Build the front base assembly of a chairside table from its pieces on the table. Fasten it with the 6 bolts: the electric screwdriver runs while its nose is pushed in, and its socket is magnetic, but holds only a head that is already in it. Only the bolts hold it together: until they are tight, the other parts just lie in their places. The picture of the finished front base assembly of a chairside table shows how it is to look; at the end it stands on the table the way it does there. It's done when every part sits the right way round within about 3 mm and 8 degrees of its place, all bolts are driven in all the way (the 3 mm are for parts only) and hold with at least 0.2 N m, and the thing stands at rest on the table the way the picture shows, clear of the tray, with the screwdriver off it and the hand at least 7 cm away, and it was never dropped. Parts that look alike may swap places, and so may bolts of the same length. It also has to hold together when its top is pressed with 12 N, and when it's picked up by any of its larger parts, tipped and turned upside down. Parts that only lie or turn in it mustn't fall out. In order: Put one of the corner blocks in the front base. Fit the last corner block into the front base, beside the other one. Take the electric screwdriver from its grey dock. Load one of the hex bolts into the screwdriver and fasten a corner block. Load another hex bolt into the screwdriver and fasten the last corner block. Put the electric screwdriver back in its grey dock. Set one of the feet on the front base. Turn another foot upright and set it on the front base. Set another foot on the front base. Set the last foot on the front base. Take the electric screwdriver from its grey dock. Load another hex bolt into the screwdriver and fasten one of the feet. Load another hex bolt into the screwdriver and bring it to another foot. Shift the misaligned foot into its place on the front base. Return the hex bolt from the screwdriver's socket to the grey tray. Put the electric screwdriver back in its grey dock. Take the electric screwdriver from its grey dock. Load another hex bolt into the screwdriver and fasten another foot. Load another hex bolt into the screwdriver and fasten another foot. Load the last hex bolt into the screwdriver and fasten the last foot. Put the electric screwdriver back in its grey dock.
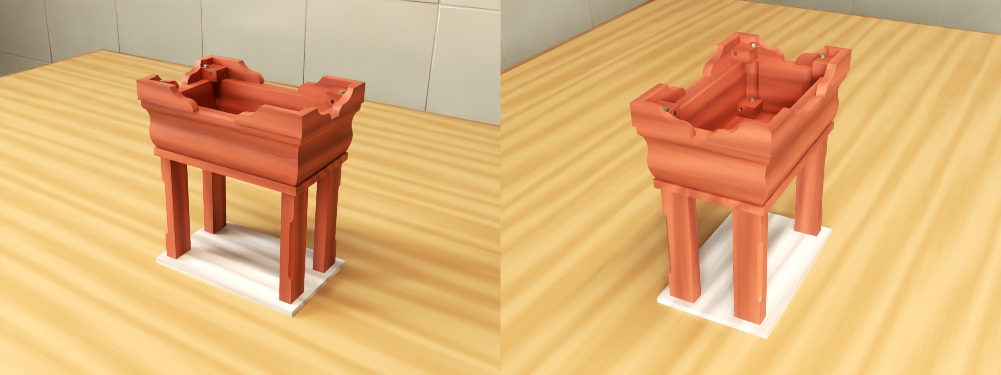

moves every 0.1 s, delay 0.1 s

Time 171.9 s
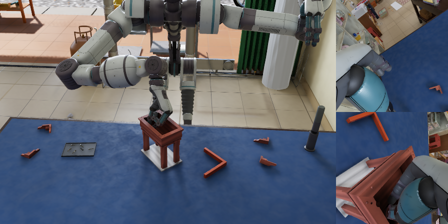C533 R481718557451585478568521429000t521544654i524570655m508555593e383689620 L635625581501600501508499600119t521514652i530370654m506370654e676652676

R504502495495500495500
R502505496495500495500t499500499
R501506498496500496500t499501499
hold
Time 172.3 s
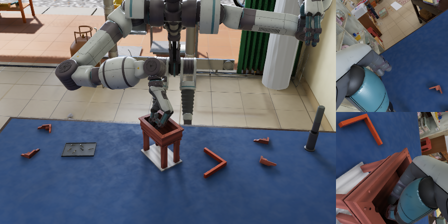C533 R482719555457586473568512428000t521545653i524570655m508555593e382691623 L635625581501600500508499600119t521514652i530370654m506370654e676652676

hold
hold
hold
Rt500501500
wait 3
R499501501t501500500
R498501502
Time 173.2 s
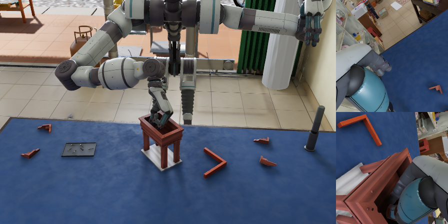C533 R482720556457586472569511428000t521546653i524570655m508555593e381692623 L635625581501600500508499600119t521514652i530370654m506370654e676652676

R497501503
R497500503
R497500502
R498500501
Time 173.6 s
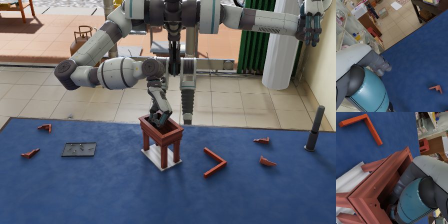C533 R481720557457586472569511428000t522546653i524570655m508555593e380692625 L635625581501600500508499600119t521514652i530370654m506370654e676652676

R499500501
R499500501t499499501
R498500502
hold
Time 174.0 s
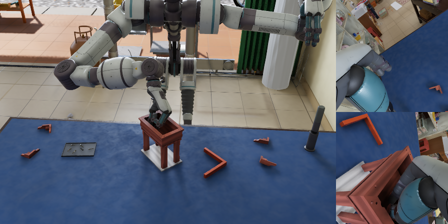C533 R481720557457586472569511428000t522547653i524570655m508555593e379692625 L635625581501600500508499600119t521514652i530370654m506370654e676652676

R498500501
Rt499498500
R498500501
Rt498497500
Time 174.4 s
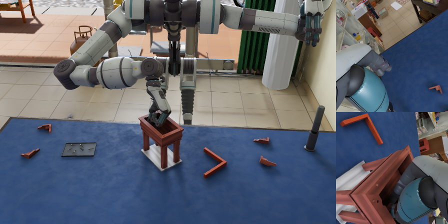C533 R480720558457586472569511428000t522547653i524570655m508555593e379692625 L635625581501600500508499600119t521514652i530370654m506370654e676652676

R500500500
hold
R500500499t498496501
hold
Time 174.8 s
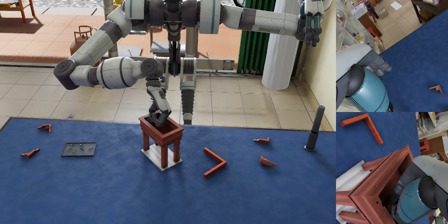C533 R480720558457586473568511428000t522546653i524570655m508555593e379692625 L635625581501600500508499600119t521514652i530370654m506370654e676652676

hold
hold
Rt498498500
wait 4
R501497498501501499500t498498501
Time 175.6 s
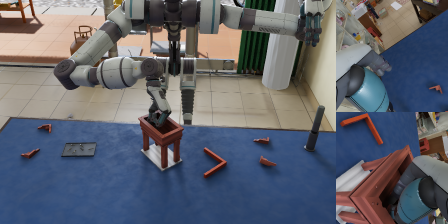C533 R480720557457586473568511428000t522545653i524570655m508555593e379692625 L635625581501600500508499600119t521514652i530370654m506370654e676652676

R505491495503503497500
R507485493505505495500t498499500
R507482493508506494500
R506480494509507494500t500502499
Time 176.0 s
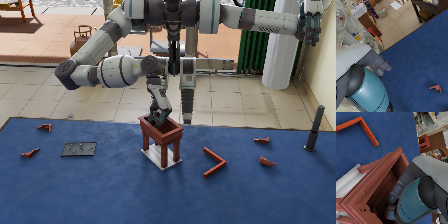C533 R483715556461590481565512425000t520544653i524570655m508555593e383691622 L635625581501600500508499600119t521514652i530370654m506370654e676652676

R506480494509508494500t501502500
R505481494508508495500
R505482494507507496500t501501500
R504487496505505497500
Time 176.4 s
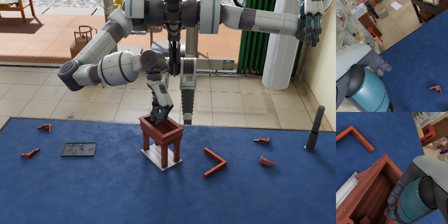C533 R485707554467594496557516420000t521546653i524570655m508555593e388689616 L635625581501600501508499600119t521514652i530370654m506370654e676652676

R502493498
hold
hold
hold
hold
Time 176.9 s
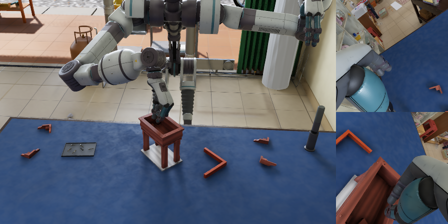C533 R486705553468595498556517419000t521546653i524570655m508555593e389688615 L635625581501600500508499600119t521514652i530370654m506370654e676652676

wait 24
R500497500
R501488500
R501479501
R500478501
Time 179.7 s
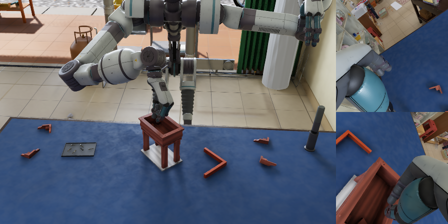C533 R486702553468595498556517419000t521546653i524570655m508555593e389686614 L635625581501600501508499600119t521514652i530370654m506370654e676652676

R499484501
Re499492497
R500498500
hold
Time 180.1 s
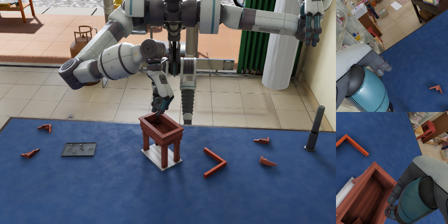C533 R486697554468595498556517419000t521546653i524570655m508555593e389683613 L635625581501600500508499600119t521514652i530370654m506370654e676652676

R500500500
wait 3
Rt502505496i500498500
Rt506514481i501494499
Rt508515461i500497501
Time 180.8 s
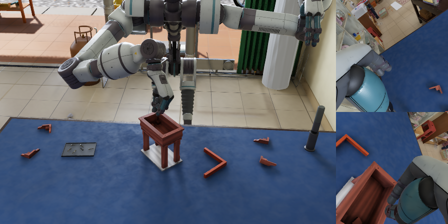C533 R486697554468595498556517419000t523552648i525569655m508555593e389683613 L635625581501600500508499600119t521514652i530370654m506370654e676652676

Rt506504456i501491499
Rt503498467i501493499
Rt502498481i501494499
Rt501499491i501496499
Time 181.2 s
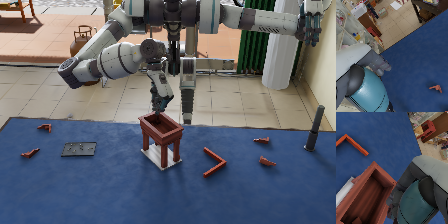C533 R486697554468595498556517419000t529556605i525564655m508555593e389683613 L635625581501600500508499600119t521514652i530370654m506370654e676652676

Ri500497499
Rt500500497i501496499
Rt500500498
hold
R499504503502499500500
R498511509505499501500
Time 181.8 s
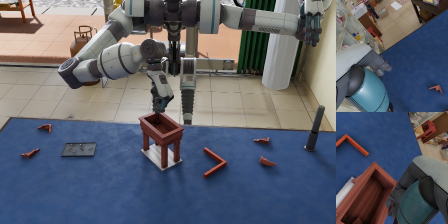C533 R486697554468595499556518419000t529554600i526561654m508555593e389683613 L635625581501600500508499600119t521514652i530370654m506370654e676652676

R497517514508498501500
R497519516510498501500
R497519516512498501500
R498518516514497501500e500503502
